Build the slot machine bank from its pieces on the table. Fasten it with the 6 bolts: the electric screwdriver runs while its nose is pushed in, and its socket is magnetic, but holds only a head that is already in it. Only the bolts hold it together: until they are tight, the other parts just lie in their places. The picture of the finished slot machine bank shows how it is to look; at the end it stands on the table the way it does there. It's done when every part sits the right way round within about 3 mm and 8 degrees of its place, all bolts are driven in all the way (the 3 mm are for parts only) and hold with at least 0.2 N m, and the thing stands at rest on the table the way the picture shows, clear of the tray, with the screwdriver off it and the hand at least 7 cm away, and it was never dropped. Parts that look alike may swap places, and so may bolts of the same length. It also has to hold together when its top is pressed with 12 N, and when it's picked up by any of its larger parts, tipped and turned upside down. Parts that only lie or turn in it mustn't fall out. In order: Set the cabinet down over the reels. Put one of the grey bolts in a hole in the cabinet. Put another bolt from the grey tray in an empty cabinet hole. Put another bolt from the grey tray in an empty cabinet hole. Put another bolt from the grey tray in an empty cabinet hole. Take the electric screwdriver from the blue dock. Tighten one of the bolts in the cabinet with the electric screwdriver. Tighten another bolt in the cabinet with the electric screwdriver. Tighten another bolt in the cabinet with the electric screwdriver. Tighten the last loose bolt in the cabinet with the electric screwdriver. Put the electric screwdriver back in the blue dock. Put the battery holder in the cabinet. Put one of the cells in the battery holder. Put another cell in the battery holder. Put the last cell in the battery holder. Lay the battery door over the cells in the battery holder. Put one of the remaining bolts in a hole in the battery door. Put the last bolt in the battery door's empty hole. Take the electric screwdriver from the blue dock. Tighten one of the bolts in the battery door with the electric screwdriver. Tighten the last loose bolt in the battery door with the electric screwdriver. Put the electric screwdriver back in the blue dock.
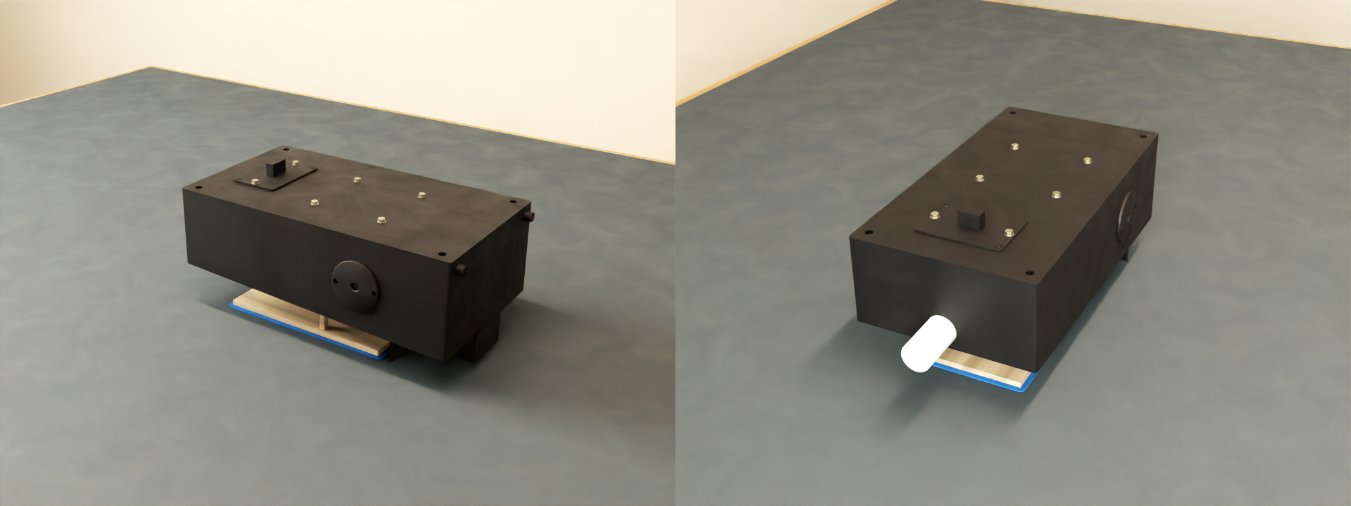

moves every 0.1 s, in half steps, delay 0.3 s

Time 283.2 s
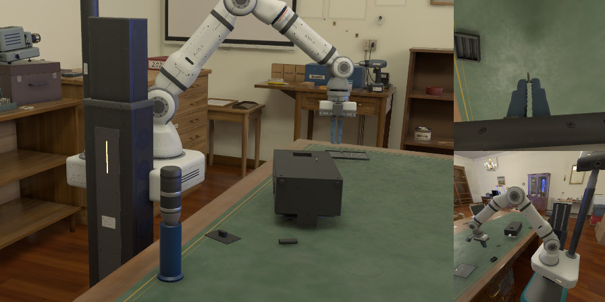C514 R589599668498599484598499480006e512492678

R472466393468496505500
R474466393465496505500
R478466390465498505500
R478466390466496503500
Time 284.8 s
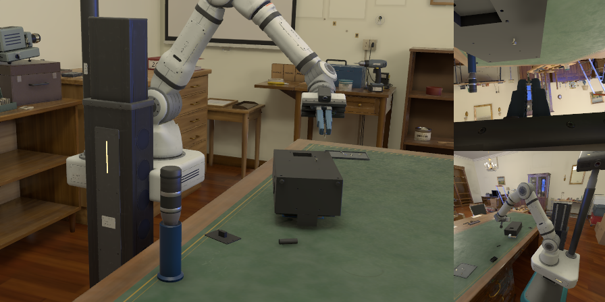C514 R561572575491544411600500490006e500487657

R489552456
R492542480
R496526495
hold
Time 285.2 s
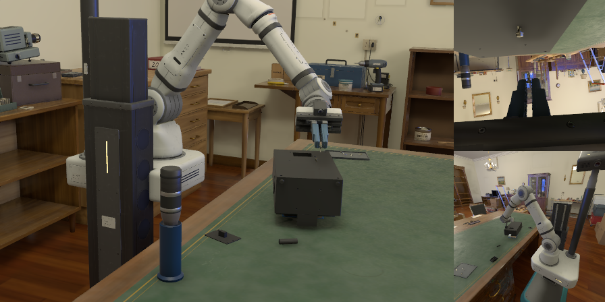C514 R556579560492538408600500491006e503492648

hold
hold
hold
hold
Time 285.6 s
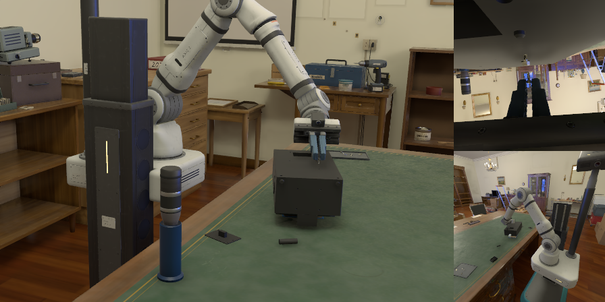C514 R556583559492538408600500491006e505493646

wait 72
R500502500
R502506501
R502508501
R501510503
R499512502
R500510500
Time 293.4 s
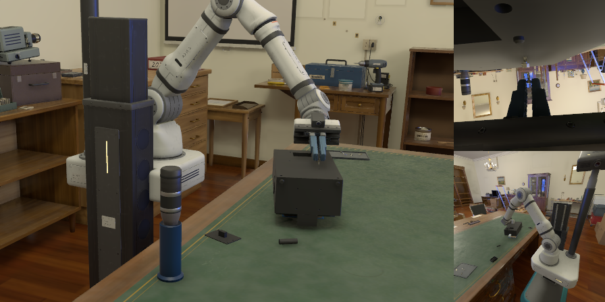C514 R556583560492538408600500491006e505494646

R501506498
R501504498
R501502498
hold
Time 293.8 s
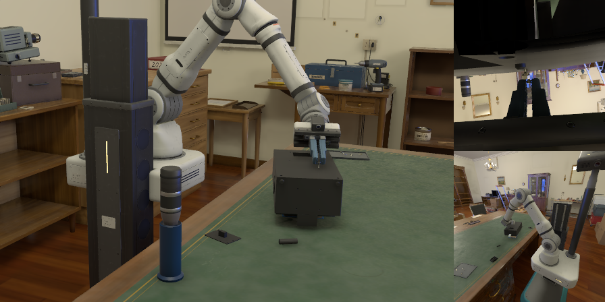C514 R556586560492538408600500491006e506495646

R500500500
R501500498
R503500499
R500500500
R497500501
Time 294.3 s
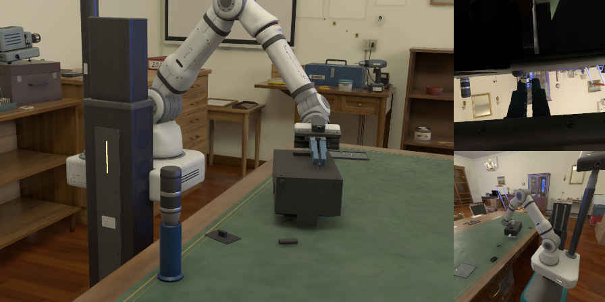C514 R556586559492538408600500491006e507495645

hold
R499500502
R499500504
R501500506
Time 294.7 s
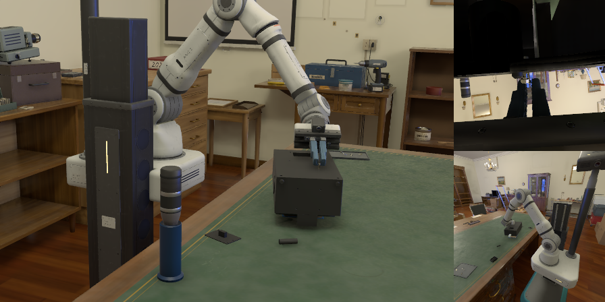C514 R556586559492538408600500491006e507495645

R503500502
R504502498
hold
R499502497
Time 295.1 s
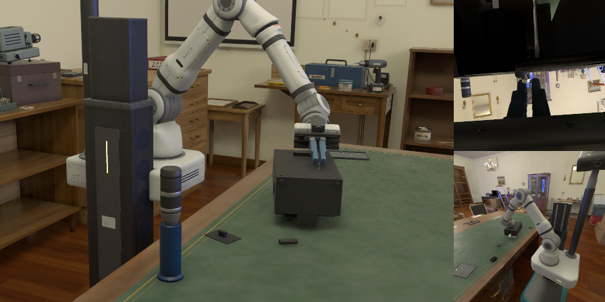C514 R556586560492538408600500491006e507495646

R498502496
R497502498
R497502501
R501500503
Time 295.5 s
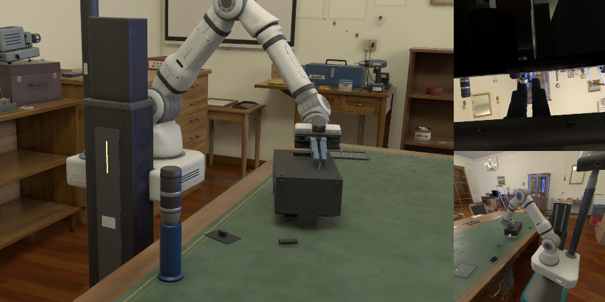C514 R556586559492538408600500491006e507495645

hold
R503500502
R503502499
hold
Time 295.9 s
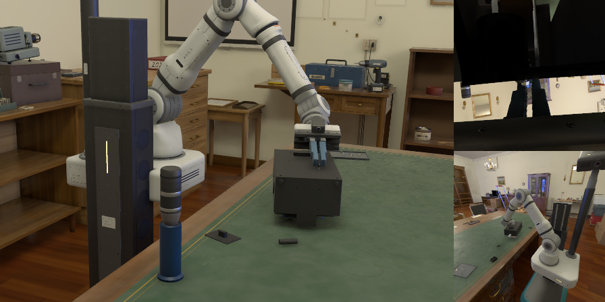C514 R556587560492538408600500491006e507495645

R499500497501500498500
R498500499
R497500501
R501502503
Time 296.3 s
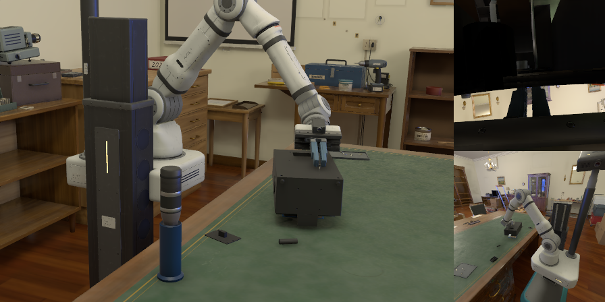C514 R557587559492538408600500491006e507496645

R501502503
hold
R499502502
hold
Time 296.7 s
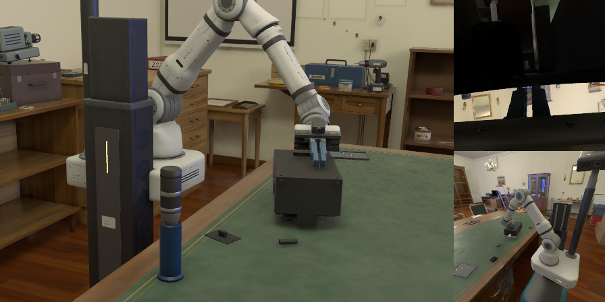C514 R556587560492538408600500491006e507495645

hold
hold
hold
hold
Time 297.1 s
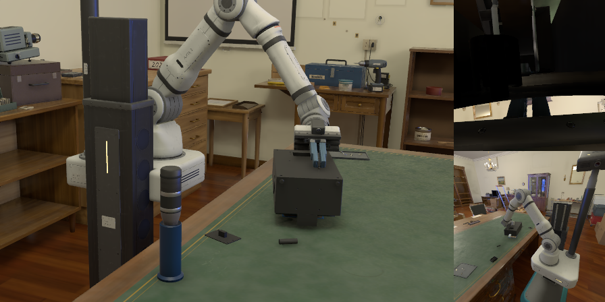C514 R556587560492538408600500491006e507496645

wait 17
R500500500500500500514
R500500500500500500509
hold
hold
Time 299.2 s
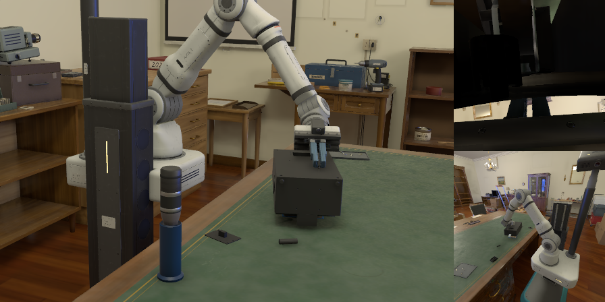C514 R556587560492538408600500491006e507496645

hold
hold
hold
hold
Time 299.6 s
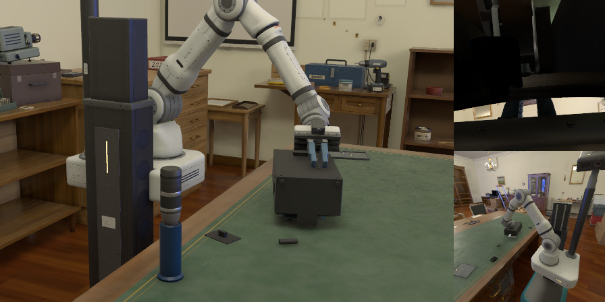C514 R556588560492538408600500491015e507496645

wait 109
R501490506
R504474512
R514466536502500501500
R530470566503498502500
R539482588506496502500
R542494594509494501504
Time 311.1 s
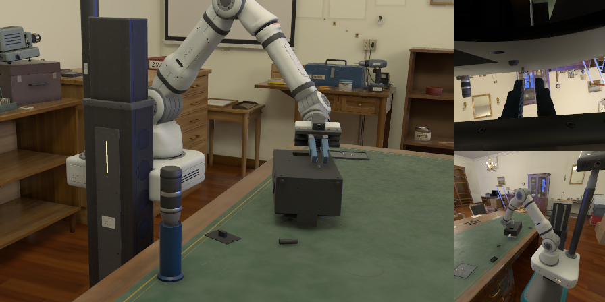C514 R557584562492538408600500491015e506494646

R541502596513492502500
R539504599519488504500
R537506605523486506500
R539510609524484504500
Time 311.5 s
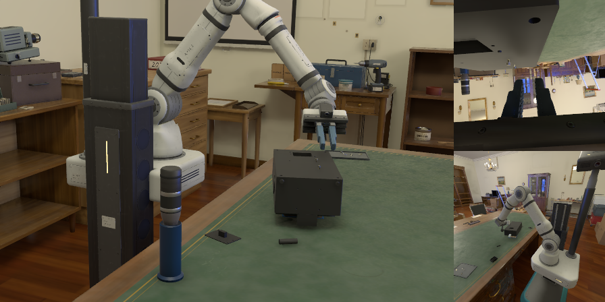C514 R566581580495543410600501495015e506491656

R541510610525484505500
R540510608525484505500
R540510600527484504500
R542512597527484504504
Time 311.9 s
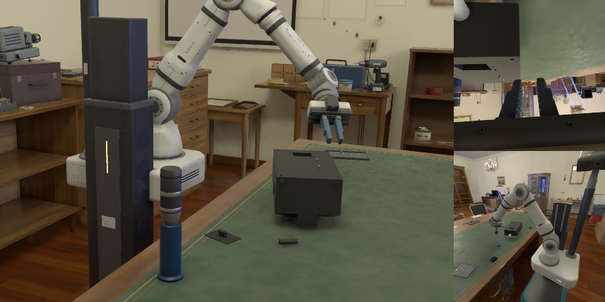C514 R575583603503557418600504506019e504488665

R541510599527484504500
R544510605525484505500
R542510609525484505500
R540512608528484505500
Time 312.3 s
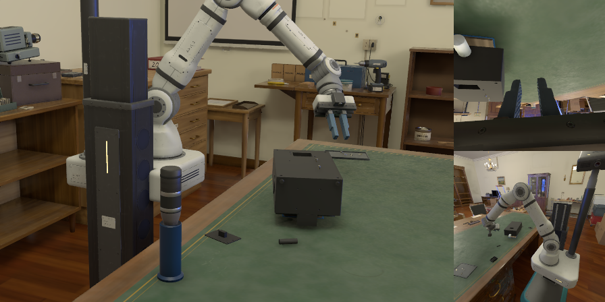C514 R584585624510571430598504518023e504487672

R538512607528484505500
R540510605527484504500
R541510606525484505500
R541508606525484505505
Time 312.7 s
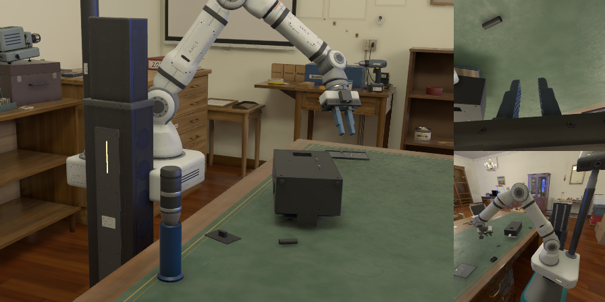C514 R593587647514583447595503530023e505488677

R541510603527484504500
R541512599527484504500
R543514600527484504500
R540518605527484504500
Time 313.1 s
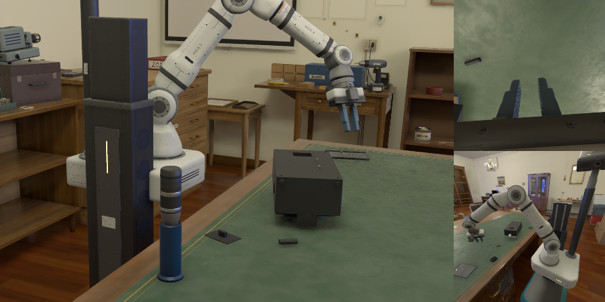C514 R602588670517592465591499541023e509491682

R535524604524484504500
R533530600522486503500
R537540594518490502500
R539550588513492502503
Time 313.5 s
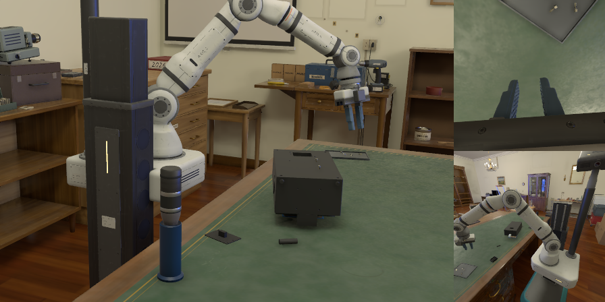C514 R611592692518597485586493551028e516496687

R532560570509494501500
R520566548504498501496
R510558524503500499500
R505544511
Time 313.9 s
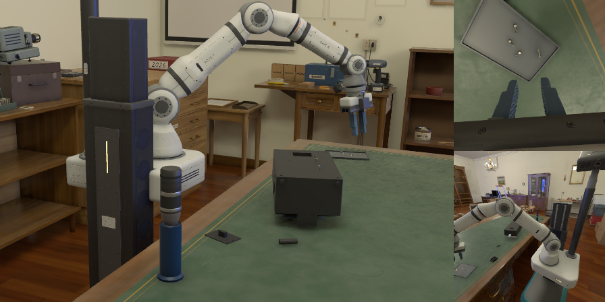C514 R619601711516599497582488556031e525505693

R502522504
hold
hold
hold
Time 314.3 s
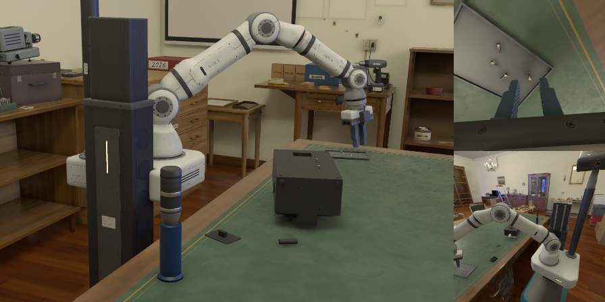C514 R622612716516599499582488557026e530513697

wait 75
R500500500500500500496
R502504497500496500500
R506508495500492500488
R510512492500490500500
R512516494500488500500
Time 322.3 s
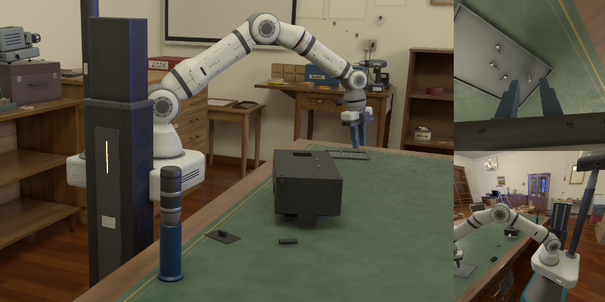C514 R622612716516599499581487557026e531513697

R509516494500488500500
R505516496
R502512497500496500500
R501512498500498500503
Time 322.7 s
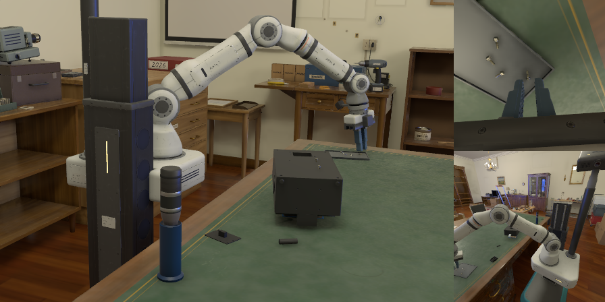C514 R624615715516599500577487563014e532515696

R501510498
R501508498
R501504498500500500495
R500502500
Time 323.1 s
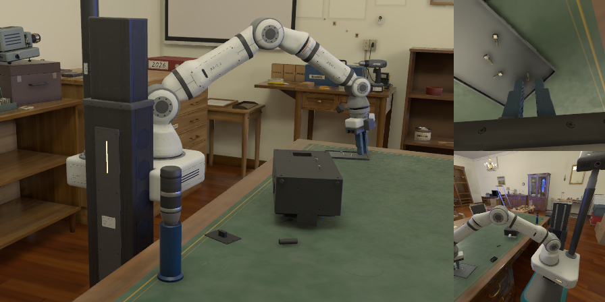C514 R624618714516599501575487565017e534517696

R500502500500500500483
hold
hold
hold
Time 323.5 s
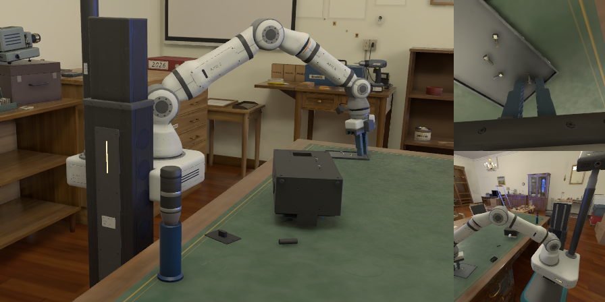C514 R624618714516599501575487565010e534518696

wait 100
R499492497
R496478492
R485464475502506501500
R471456451503516502500
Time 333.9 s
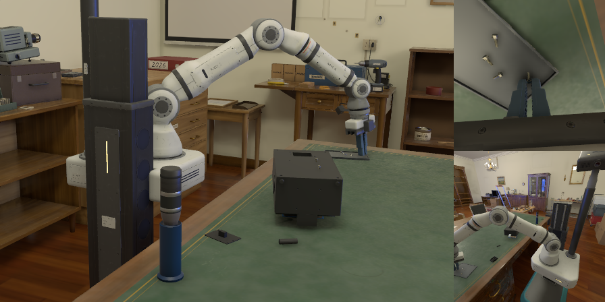C514 R624618714516599501575487565006e534518696

R462456435507524505500
R460464434510530507500
R464476439513532509500
R469482450513534509500
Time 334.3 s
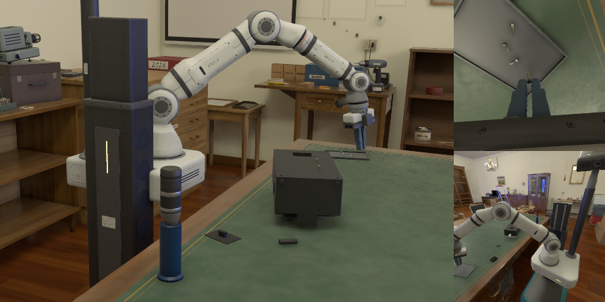C514 R620611707516599501580487559006e530512693

R473484457514534507500
R477484463513534506500
R479486464514534507500
R481486468514534507500
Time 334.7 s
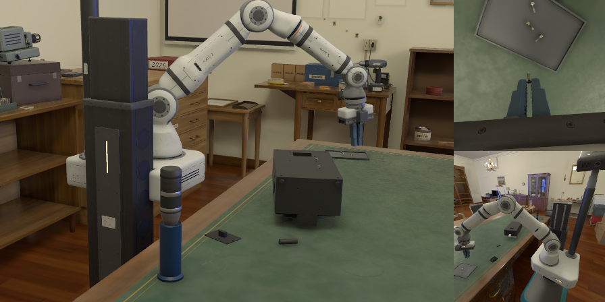C514 R612606695511599508592487537006e525504684

R483486469514534507500
R482490473514534507500
R483492476514534507500
R484492474514534507500
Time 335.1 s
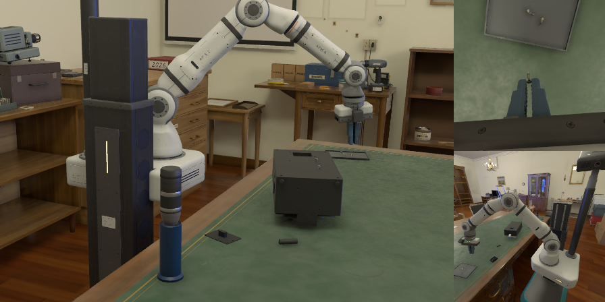C514 R608603688510598515599488511006e521500679

R484490474514534507500
R483490476514534507500
R484490477513532509500
R487492477515532510500
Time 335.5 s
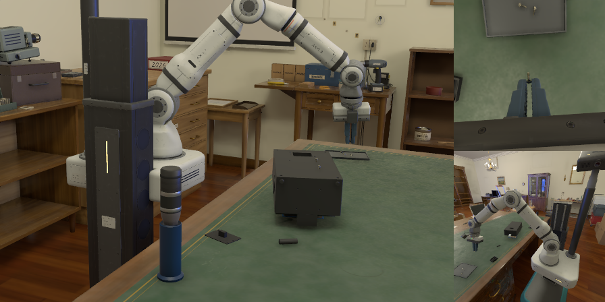C514 R604601682510597524599494484006e518497674

R487492474516534509500
R484492474514534507500
R484490474514534507500
R485490475516532509500
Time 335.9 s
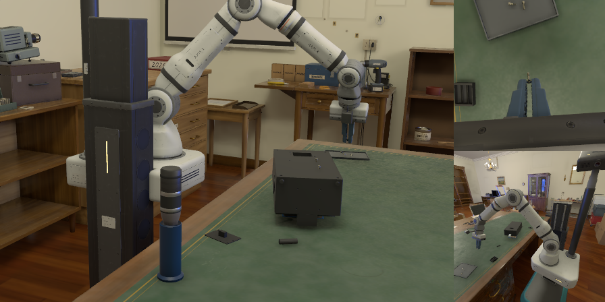C514 R601599677511594532592503460006e516496670

R487490474516532509500
R485490473515532510500
R485490473515534510500
R486492471516534509500
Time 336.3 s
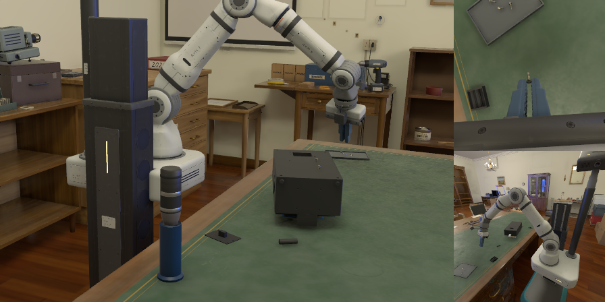C514 R598597671515591539579513440006e512493666

R485494473516532509500
R487492474516532509500
R487492474516532509500
R487490474516532509500
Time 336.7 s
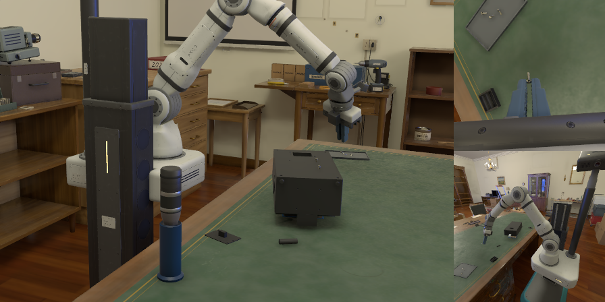C514 R594595665520587546560526425006e509492661

R487490474518532510500
R488490475518532510500
R488490475518532510500
R488488475518532510500
